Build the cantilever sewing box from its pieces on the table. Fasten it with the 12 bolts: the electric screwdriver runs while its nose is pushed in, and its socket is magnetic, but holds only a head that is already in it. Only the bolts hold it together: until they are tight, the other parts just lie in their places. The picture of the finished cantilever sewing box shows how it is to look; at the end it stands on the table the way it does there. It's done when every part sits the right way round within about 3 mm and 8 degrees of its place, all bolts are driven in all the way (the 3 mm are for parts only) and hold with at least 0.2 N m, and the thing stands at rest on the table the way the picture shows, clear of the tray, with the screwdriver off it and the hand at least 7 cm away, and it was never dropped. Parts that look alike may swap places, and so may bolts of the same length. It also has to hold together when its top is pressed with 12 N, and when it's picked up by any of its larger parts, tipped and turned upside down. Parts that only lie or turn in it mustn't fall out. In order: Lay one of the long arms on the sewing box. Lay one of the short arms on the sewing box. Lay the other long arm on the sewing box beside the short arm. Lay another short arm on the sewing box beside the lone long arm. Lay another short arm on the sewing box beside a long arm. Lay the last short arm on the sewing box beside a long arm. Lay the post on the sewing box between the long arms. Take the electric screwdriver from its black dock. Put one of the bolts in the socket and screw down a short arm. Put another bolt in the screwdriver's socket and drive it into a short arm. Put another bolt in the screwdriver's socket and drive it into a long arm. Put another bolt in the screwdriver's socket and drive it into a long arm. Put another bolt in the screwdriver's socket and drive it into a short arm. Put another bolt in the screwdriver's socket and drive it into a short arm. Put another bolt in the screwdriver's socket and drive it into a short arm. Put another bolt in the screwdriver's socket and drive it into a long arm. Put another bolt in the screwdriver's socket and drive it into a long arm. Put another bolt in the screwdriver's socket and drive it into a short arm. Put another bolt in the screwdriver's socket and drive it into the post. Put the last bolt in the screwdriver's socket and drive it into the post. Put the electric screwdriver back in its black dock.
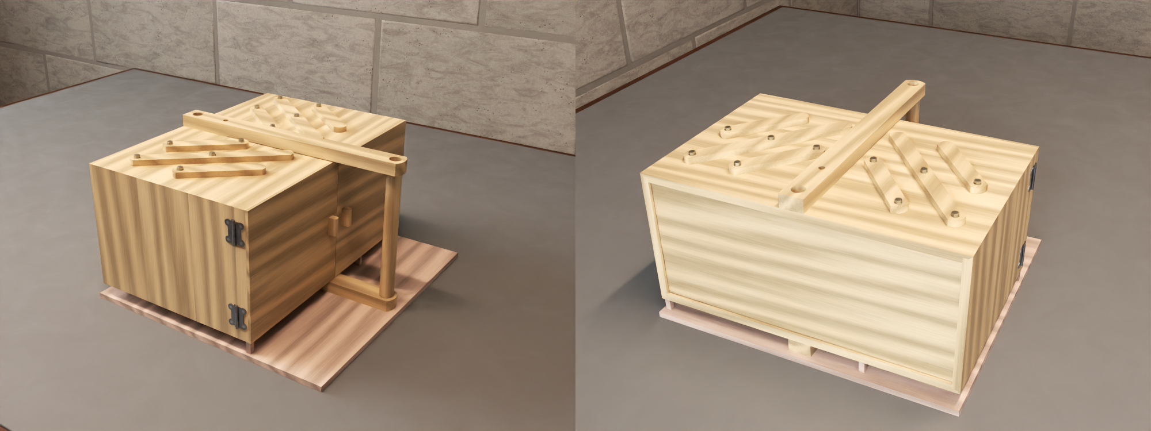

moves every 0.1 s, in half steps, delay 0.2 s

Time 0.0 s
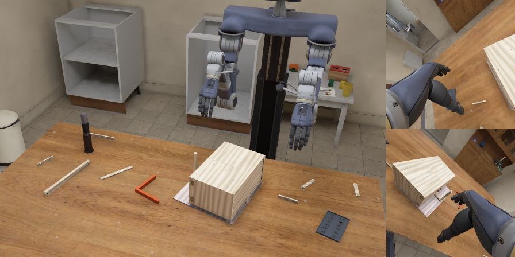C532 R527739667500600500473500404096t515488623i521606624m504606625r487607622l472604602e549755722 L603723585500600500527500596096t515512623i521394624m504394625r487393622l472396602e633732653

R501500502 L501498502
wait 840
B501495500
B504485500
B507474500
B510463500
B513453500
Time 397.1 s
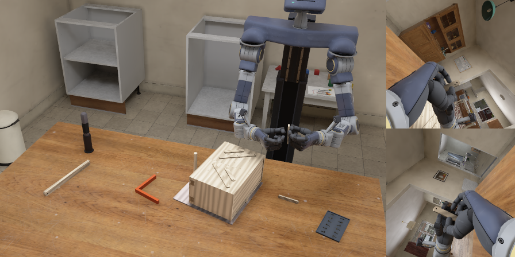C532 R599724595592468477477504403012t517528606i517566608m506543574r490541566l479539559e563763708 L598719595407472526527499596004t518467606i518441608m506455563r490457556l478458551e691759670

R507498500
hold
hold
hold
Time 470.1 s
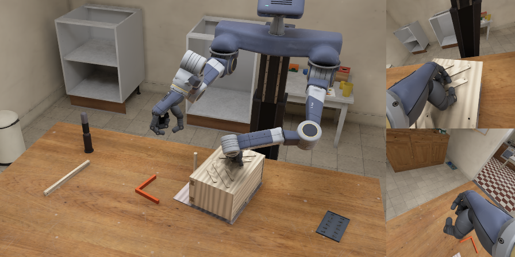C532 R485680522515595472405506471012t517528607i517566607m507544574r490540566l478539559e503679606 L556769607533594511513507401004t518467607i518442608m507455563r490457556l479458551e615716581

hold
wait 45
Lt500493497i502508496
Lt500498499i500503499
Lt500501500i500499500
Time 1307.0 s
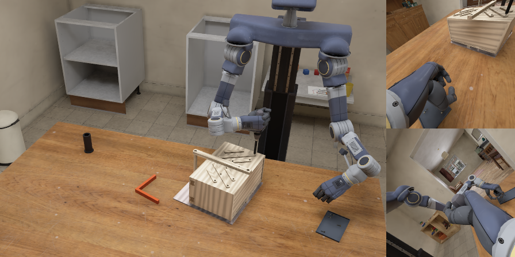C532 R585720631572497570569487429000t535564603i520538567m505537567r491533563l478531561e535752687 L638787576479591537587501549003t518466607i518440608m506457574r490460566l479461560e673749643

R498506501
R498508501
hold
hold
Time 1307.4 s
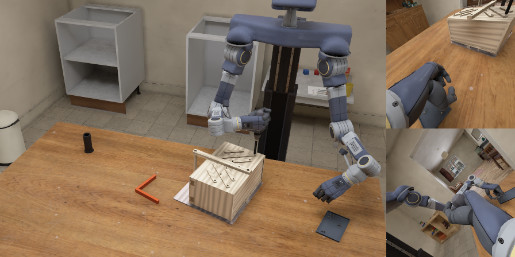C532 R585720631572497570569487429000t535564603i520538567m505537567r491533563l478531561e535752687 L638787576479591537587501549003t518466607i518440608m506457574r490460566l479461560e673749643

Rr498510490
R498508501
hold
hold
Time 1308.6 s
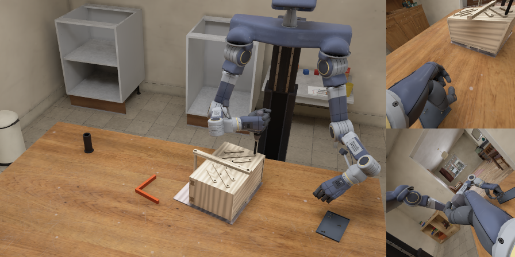C532 R585721632572497570569487429000t535564603i520538567m505537567r490533563l478531561e535752687 L638787576479591537587501549003t518466607i518440608m506457574r490460566l479461560e673749643

hold
hold
hold
Ri500507493
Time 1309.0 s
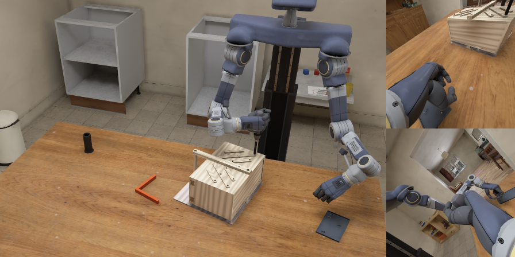C532 R585721632572498570569487429000t535564603i520538567m505537567r491533563l478531561e535752687 L638787576479591537587501549003t518466607i518440608m506457574r490459566l479461560e673749643

hold
hold
Rm500507493
hold
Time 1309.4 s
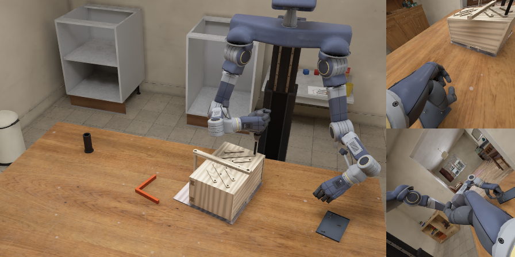C532 R585721632572497570569487429000t535564603i520538567m505537567r491533563l478531561e535752687 L638787576479591537587501549003t518466607i518440608m506457574r490460566l479461560e673749643

hold
hold
Ri501507492
hold
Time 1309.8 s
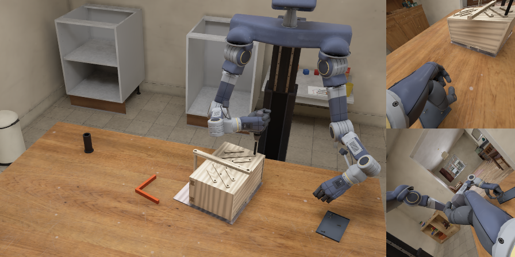C532 R585721631572497570569487429000t535564603i520538567m506537567r491533562l478531560e535752687 L638787576479591537587501549003t518466607i518440608m506457574r490459566l479461560e673749643

hold
Rr499510491l499510487
hold
hold
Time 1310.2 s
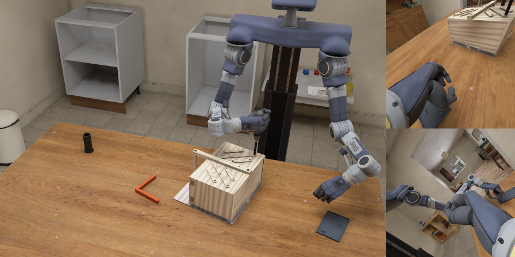C532 R585721631572497570569487429000t535564603i520538567m506537567r491533563l478531560e535752687 L638787576479591537587501549003t518466607i518440608m506457574r490460566l479461560e673749643

hold
hold
hold
hold
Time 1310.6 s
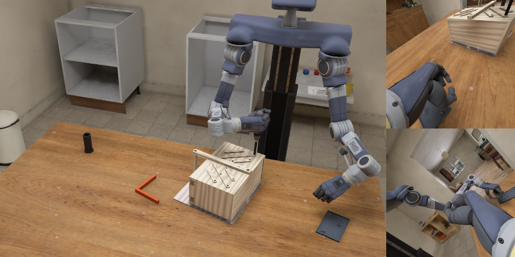C532 R585721631572497570569487429000t535564603i520538567m506537567r491533563l478531561e535752687 L638787576479591537587501549003t518466607i518440608m506457574r490460566l479461560e673749643

hold
hold
hold
hold
hold
Rr498510491
hold
hold
hold
hold
hold
hold
Rr499510490
hold
hold
hold
Rl500510487
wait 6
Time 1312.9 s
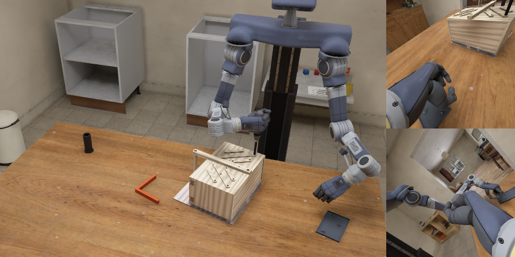C532 R585721631572497570569487429000t535564603i520538567m505537567r491533563l478531561e535752687 L638787576479591537587501549003t518466607i518440608m506457574r490460566l479461560e673749643

hold
hold
Rm499507492
hold
Rl499509486
hold
hold
hold
Rm500507493
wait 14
Rl500510486
hold
hold
hold
hold
hold
hold
hold
hold
hold
hold
hold
hold
hold
Ri501506492
R498502501
R497498499l499509486
R497496499
R497492499
R496488500
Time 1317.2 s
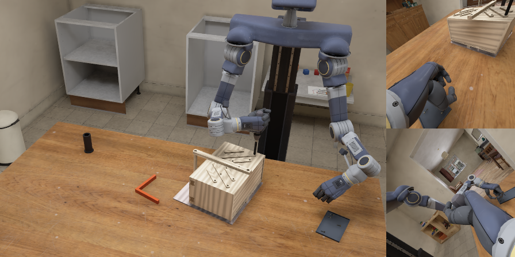C532 R585720631572496570569488428000t535564603i520538567m505537567r491533563l478531561e535752687 L638787576479591537587500549003t518466607i518440608m506457574r490460566l479461560e673749643

R497484502
R499476503
R502474503497498502500
R503472505496496505500
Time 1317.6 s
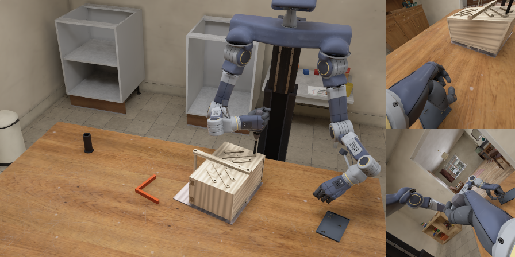C532 R584718631572495570569488428000t535564603i520538567m505537567r491533563l478531560e535752686 L638787576479591537587500549003t518466607i518440608m506457574r490460566l479461560e673749643

R502474508492494509500
R504482511485490514500e468482472
R507494517477484520500i500507492
R509508520472480523500
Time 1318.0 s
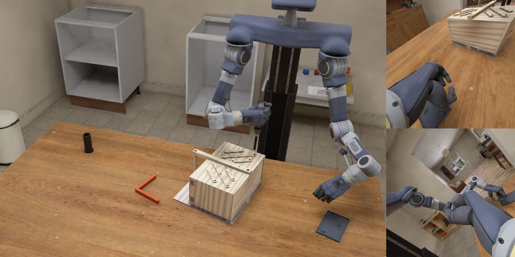C532 R585712632568504573573488433000t535564603i520538567m505537567r491533563l478531560e530749682 L638787576479591537587500549003t518466607i518440608m506457574r490460566l479461560e673749643

R512522521468478525500l500510486
R515532521467476526500
R515538521466476525500e476476470
R515542521464474521500e464468474
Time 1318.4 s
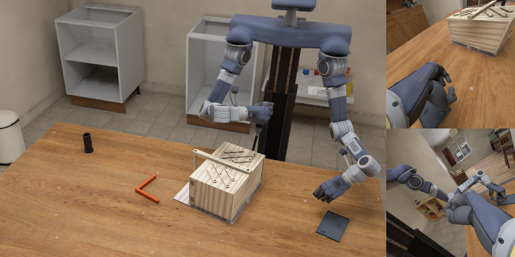C532 R587717636554529579584489446000t535564603i520538567m505537567r491533563l478531560e525746676 L638787576479591537587500549003t518466607i518440608m506457574r490459566l479461560e673749643

R512546521463474519500e461466476
R510548522462474518500e467472480
R510552524462472515500e472476484
R511554526463472512500
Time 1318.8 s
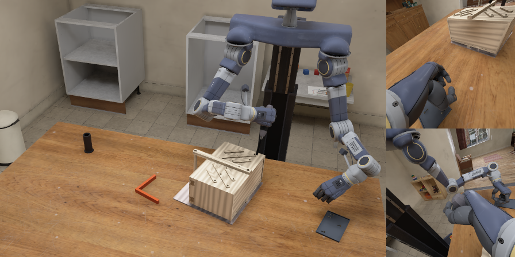C532 R589730641529560575595492470000t535564603i520538567m505537567r491533563l478531561e517738669 L638787576479591537587500549003t518466607i518440608m506457574r490459566l479461560e673749643

R512556525464472509500i501507492e499496494
R513560527465470507500
R512564525465468504500
R511568523466466501500
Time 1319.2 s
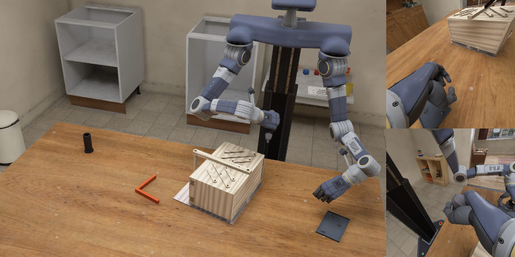C532 R591743645511577563599494491000t535564603i520538567m505537567r491533563l478531561e516737668 L638787576479591537587500549003t518466607i518440608m506457574r490459566l479461560e673749643

R510572522469464499500m500507493e508508509
R509574523473464497500
R509576523475462496500
R508576521479462496500
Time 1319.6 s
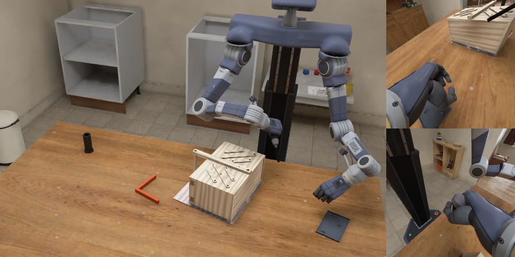C532 R593762650495590542597495523000t535564603i520538567m505537567r491533563l478531561e519740670 L638787576479591537587500549003t518466607i518440608m506457574r490460566l479461560e673749643

R506574518485464495500
R505568513488468495500e508504493
R505554509491474496500
R501540506494480497500
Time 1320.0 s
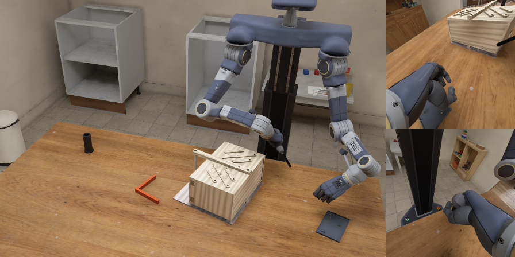C532 R594777653488595530588496547000t535564603i520538567m505537567r491533563l478531561e521741670 L638787576479591537587500549003t518466607i518440608m506457574r490459566l479461560e673749643

R501524506496488498500
R500510504499494498500
R501502502
hold
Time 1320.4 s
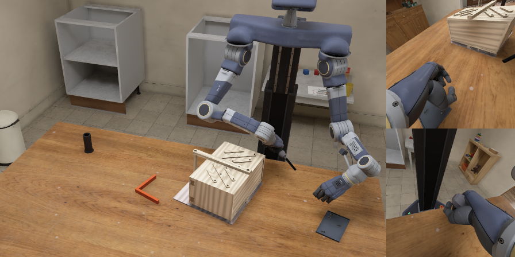C532 R595786654486596526581496558000t535564603i520538567m505537567r491533563l478531561e523742669 L638787576479591537587500549003t518466607i518440608m506457574r490459566l479461560e673749643

R499498503497500499500
hold
Ri501507493
R500496500499500498500
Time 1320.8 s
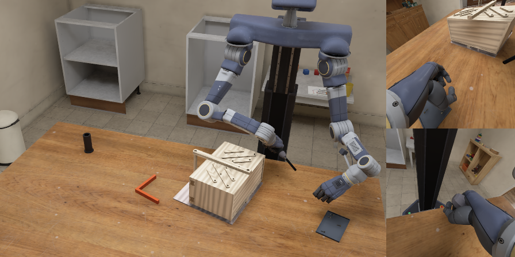C532 R595786654486596526581496559000t535564603i520538567m505537567r491533563l478531561e523742668 L638787576479591537587500549003t518466607i518440608m506457574r490459566l479461560e673749643

hold
hold
R499498503
hold
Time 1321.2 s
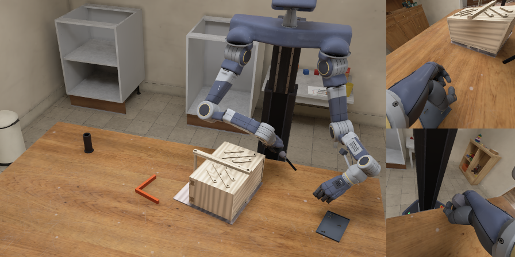C532 R595786654486596526581496559000t535564603i520538567m505537567r491533563l478531561e523742668 L638787576479591537587500549003t518466607i518440608m506457574r490459566l479461560e673749643

Rr499510490
hold
hold
hold
hold
Ri501506492
hold
hold
hold
hold
hold
hold
hold
hold
hold
hold
Ri500507492
hold
hold
hold
hold
hold
hold
hold
hold
hold
hold
hold
hold
Ri501507492
hold
hold
hold
hold
Rl499509487
hold
hold
Rl500509487
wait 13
Rl501509487
hold
hold
hold
hold
hold
Rl500508487
hold
hold
hold
hold
hold
hold
hold
hold
Rl500508487
Rr498510491
hold
hold
hold
hold
hold
Rr499510490
hold
hold
hold
hold
hold
hold
hold
hold
hold
Rr499510491
hold
hold
hold
hold
hold
hold
Rr499510490
hold
hold
hold
hold
hold
hold
hold
hold
hold
hold
Ri501507493
hold
hold
hold
hold
hold
hold
hold
hold
Ri501506492
Rm500507492
hold
hold
hold
hold
hold
hold
hold
hold
hold
hold
Ri500507492
Rm500507493
hold
hold
hold
Rm499507493
hold
hold
hold
hold
Rm500507493
hold
L500498500500496500500
L502496499499492498500t500502500i500498500
Ri501507492 L505492497499484498500t500503500i499497500
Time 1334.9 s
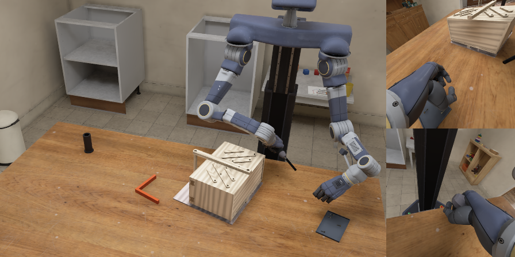C532 R595786654486596526581496559000t535564603i520538567m505537567r491533563l478531561e523742668 L638787576479591537587500549003t518466607i518440608m506457574r490460566l479461560e673749643

L508490493499476498500
L512490489499464498500
L516488484501454497500t500501500
Rm500507493 L517488478500448496500
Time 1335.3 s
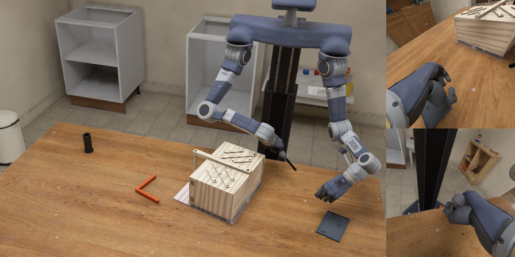C532 R595786654486596526581496559000t535564603i520538567m505537567r491533563l478531561e523742668 L639786574476591533581500559007t517469607i518437608m506456574r490459566l479461560e672750646

L517490474500446493500
Rl500509486 L517490474502446492500
L517492474502446492500
L515494475502444492500
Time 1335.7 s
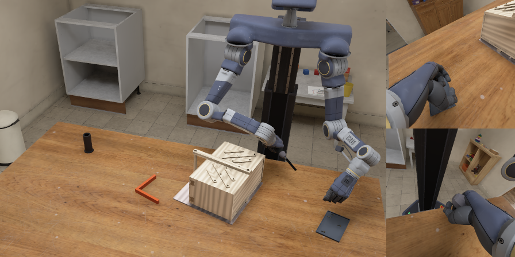C532 R595786654486596526581496559000t535564603i520538567m505537567r491533563l478531561e523742668 L643783568467592521548496588008t517470607i518437608m506456574r490460566l479461560e668753654

L514494476502444492500
L510492478503444489500
L510492481503444489500
L507496484501442490500
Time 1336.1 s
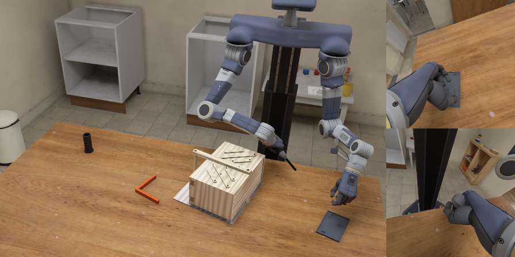C532 R595786654486596526581496559000t535564603i520538567m505537567r491533563l478531560e523742668 L647782562466593511512493599008t517470607i518437608m506456574r490460566l479461560e665754657

L504498486501442490500
L503500489500442488500e499498491
L505502493500442488500
L504508495498440489500
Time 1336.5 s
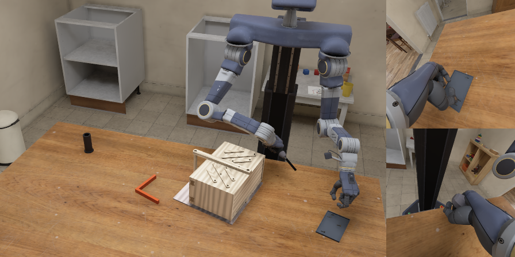C532 R595786654486596526581496559000t535564603i520538567m505537567r491533563l478531560e523742668 L649782557473596497463492592008t517470607i518437608m506456574r490459566l479461560e663755657

L503512498497442490500
L504514500497442490500
L506514499498442492500
L507518500499442494500
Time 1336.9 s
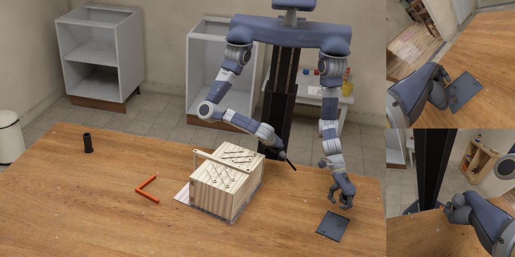C532 R595786654486596526581496559000t535564603i520538567m505537567r491533563l478531560e523742668 L650784556484598486426498567008t517470607i518437608m506456574r490460566l479461560e661754653

L509520499499442494500
L509522499497442495500
L509522499497444495500
L508524498500446496500
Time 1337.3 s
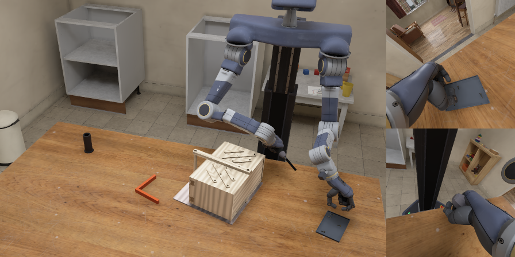C532 R595786654486596526581496559000t535564603i520538567m505537567r491533563l478531560e523742668 L652789555497598480404503528008t517470607i518437608m506456574r490459566l479461560e658751643

L507524496502448499500
L506522499502454499500
L504518500502464499500
L503512501500474500500
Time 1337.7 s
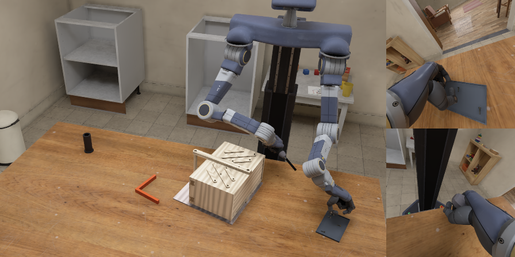C532 R595786654486596526581496559000t535564603i520538567m505537567r491533563l478531560e523742668 L654794554508598481401505487008t517470607i518437608m506456574r490460566l479461560e653745631

L501506502500484500500
L499502503
hold
hold
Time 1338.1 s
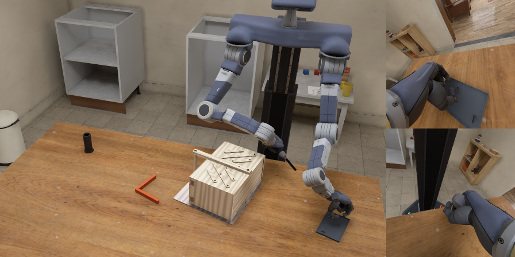C532 R595786654486596526581496559000t535564603i520538567m505537567r491533563l478531560e523742668 L655797554511598483405506470008t517470607i518437608m506456574r490460566l479461560e650742627

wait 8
Rl501509487
Rm501507493
hold
Rr498510490
hold
Rm500507493
Rm499507493l500508487
hold
hold
hold
Rr499510490
hold
hold
hold
hold
Rl500508487
hold
hold
hold
hold
L501500502t500499500i500501500
L501506502t500497499i500503499m500500499r500500499l500500499
Ri501507493 L503514501t500493497i501506497m500500497r500500497l500500498
L504526502t500499500i500501500m500500501r500500501l500499500
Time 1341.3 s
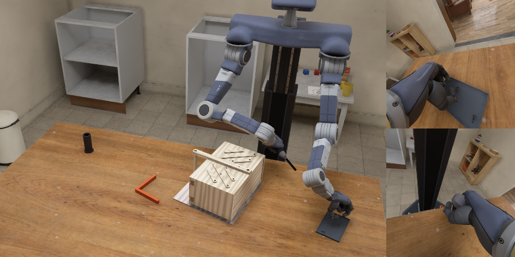C532 R595786654486596526581496559000t535564603i520538567m505537567r491533563l478531561e523742668 L655798554511598483405506471007t518469606i518437608m506456574r490460566l479461560e650742627

L504536502t500502501i500498501r500500501l500500501
L504534502
L502524503
L501518502
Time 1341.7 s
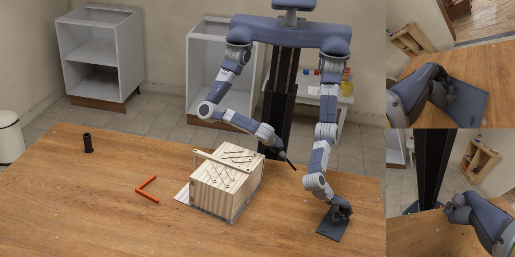C532 R595786654486596526581496559000t535564603i520538567m505537567r491533563l478531561e523742668 L655804554511598484405506471005t518467606i518438608m507457574r490460566l479461559e649742626

Rr499510490 L501514502
L499510503
L499506503
Ri501506492 L501504502
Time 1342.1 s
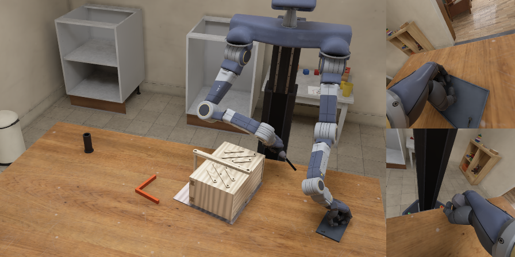C532 R595786654486596526581496559000t535564603i520538567m505537567r491533563l478531561e523742668 L656809554511598483405506471006t517468606i518438608m506457575r490460566l479461560e649741625

Rm500507492 L501506502
hold
hold
L502504503t501502502
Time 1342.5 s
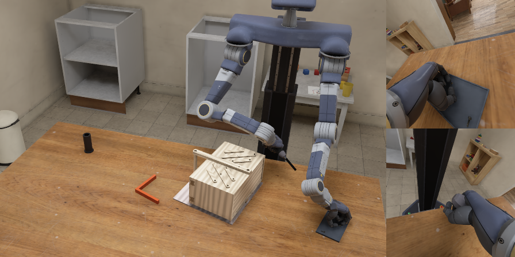C532 R594786654486596526581496559000t535564603i520538567m506537567r491533563l478531561e523742668 L655809553511598483405506471005t517467605i518438608m506457575r490460566l479461560e648741625

Lt501502503
hold
Rr499510491
Rm500507493 Lt501503503
Lt500497502i500505500
Ri500507492 Lt500497501
Lt500497501i500505500
Li501505500
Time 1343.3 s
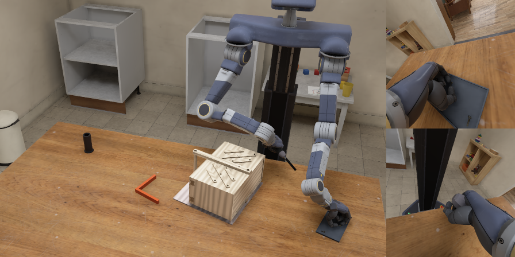C532 R594786654486596526581496559000t535564603i520538567m506537567r491533563l478531561e523742668 L655809553511598483405505471001t517465606i518441608m507457575r490460566l479461560e648741625

Lt500499501i501505500
Lt500499501i501505500
Lt500498501i500504500
Lt500498501
